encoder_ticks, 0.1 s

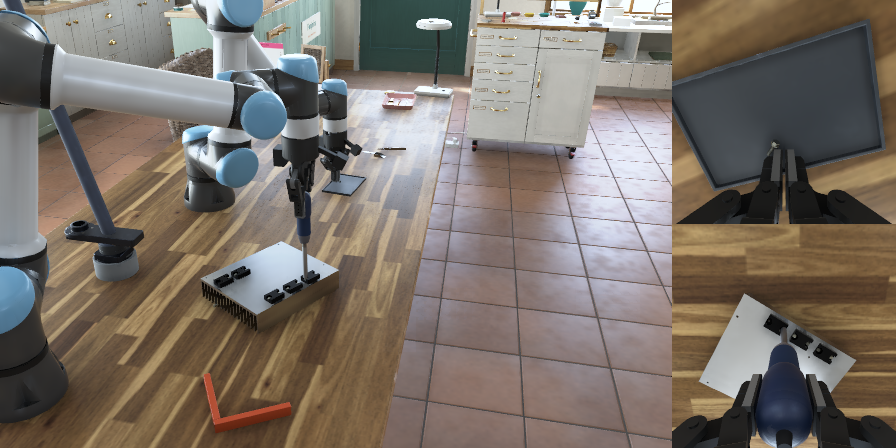R joints 31 12 93 104 90 30, 478 -18 241, 1 -1 -100, 0 -100 1, 34. L joints -53 6 137 143 90 102, 396 641 33, 1 0 -100, -43 -90 -1, 2. Camera 802 -1122 781, -20 87 -46, 97 22 0
2396,2181,3103,3232,3073,2395,34,1450,2113,3612,3678,3074,3210,2

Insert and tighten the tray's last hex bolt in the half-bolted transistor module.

2393,2181,3110,3238,3068,2392,24,1456,2108,3607,3667,3074,3210,6
